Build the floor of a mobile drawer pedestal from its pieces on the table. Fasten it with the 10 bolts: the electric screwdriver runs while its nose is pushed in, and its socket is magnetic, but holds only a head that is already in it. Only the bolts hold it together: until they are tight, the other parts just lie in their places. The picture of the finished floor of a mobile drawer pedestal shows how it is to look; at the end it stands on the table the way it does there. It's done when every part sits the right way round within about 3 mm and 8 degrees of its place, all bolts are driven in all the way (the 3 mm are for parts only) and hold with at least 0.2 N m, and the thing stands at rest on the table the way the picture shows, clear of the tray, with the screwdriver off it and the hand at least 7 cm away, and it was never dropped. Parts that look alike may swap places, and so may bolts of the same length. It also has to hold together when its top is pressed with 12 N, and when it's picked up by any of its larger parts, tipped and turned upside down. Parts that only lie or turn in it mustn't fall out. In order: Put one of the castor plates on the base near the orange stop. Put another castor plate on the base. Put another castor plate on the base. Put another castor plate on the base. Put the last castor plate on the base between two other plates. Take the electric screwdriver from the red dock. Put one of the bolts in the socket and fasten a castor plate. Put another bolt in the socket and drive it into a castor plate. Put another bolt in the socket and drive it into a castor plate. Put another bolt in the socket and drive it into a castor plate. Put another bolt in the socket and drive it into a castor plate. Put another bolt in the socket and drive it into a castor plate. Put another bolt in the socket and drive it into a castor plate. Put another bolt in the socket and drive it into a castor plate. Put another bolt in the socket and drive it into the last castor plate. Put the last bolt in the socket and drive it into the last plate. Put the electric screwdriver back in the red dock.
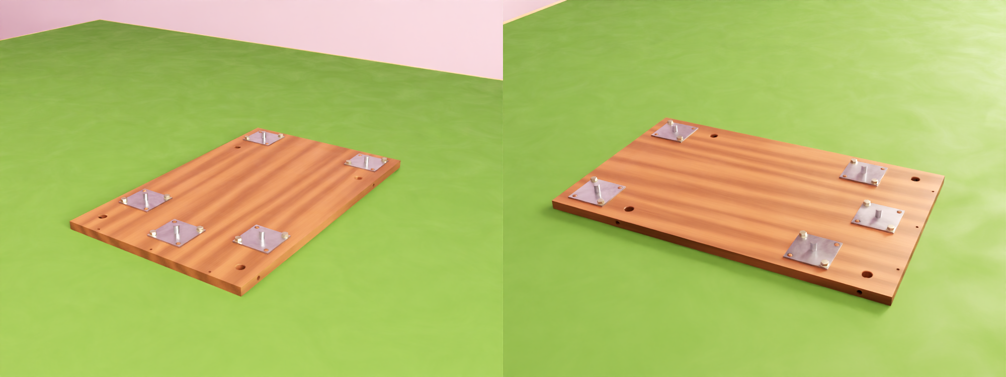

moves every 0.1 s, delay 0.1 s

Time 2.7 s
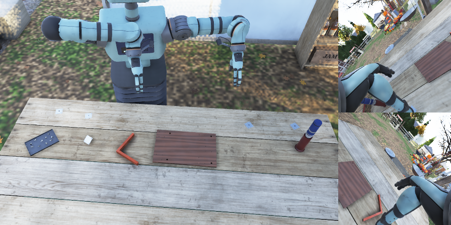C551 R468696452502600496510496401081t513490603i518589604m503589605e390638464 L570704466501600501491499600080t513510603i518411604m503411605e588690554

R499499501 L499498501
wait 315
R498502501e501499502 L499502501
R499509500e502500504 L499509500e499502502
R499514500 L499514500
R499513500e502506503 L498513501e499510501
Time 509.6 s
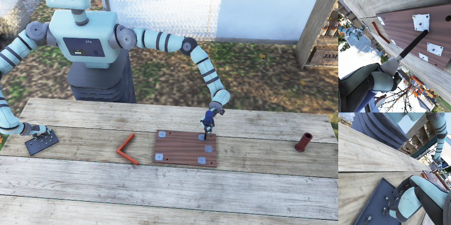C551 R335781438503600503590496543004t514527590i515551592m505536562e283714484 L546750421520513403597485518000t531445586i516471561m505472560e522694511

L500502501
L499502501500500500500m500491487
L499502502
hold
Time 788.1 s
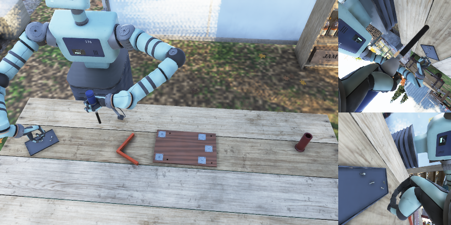C551 R341772426540589480551496586000t514533590i516544591m506537556e288722484 L402720433418507443556487418000t531445585i516471560m505472560e505687481

R524493505500518499500
R524495506500519500500
R525497506500518499500 Lm499491488
R525497505499518499500 Li501493483
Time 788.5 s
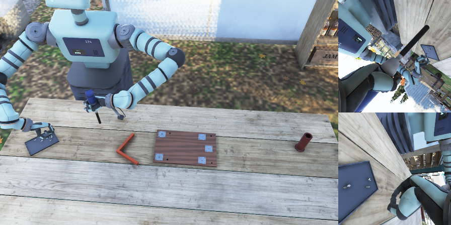C551 R350770428533589469573497568000t514533590i516544591m506537556e284723487 L402720433418507443556487418000t531445585i516471560m505472560e505687481

R524497505498518499500t501501500 Lt497492495
R523497505497516499500
R521497505496515498500i500498499
R519497505495514498500t500501500
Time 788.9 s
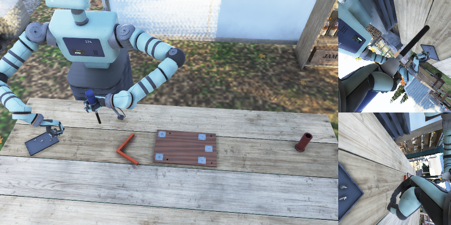C551 R362769430523588458590497544000t515533590i516543591m506537556e284725489 L402720433418507443556487418000t530445585i516471560m504472560e505687481

R517498505495512498500
R515498505494511497500i501497499
R514498504493510497500
R513497504492509498500 Li502493482
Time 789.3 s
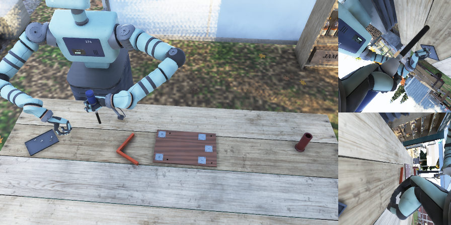C551 R368769432518584449596497528000t515533590i516543591m506537556e284727490 L402720433418507443556487418000t530445585i516471560m504472560e505687481

R512497504492509499500t500502499
R513497504491509499500 Lm501491487
R514497504490508499500i500498498
R515497505489508499500 Lt498492495
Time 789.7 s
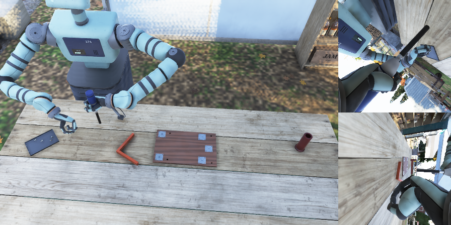C551 R374768433512577437599497515000t515533590i517542591m506537556e288735493 L402720433418507443556487418000t530445585i516471560m504472560e505687481

R516497505488508499500t500502500
R517497505487507499500
R519498505486506500500
R520499506486505500500 Li501493483
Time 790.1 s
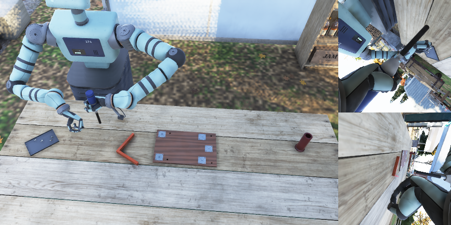C551 R381767434505564424600497504000t515534590i516542591m506537556e296747498 L402720433418507443556487418000t530445585i517471560m505472560e505687481

R521499506485503500500 Lm499491487
R521498505484502501500t500502499i500498499 Lt498492495
R522498505484501501500
R523498506485500501500
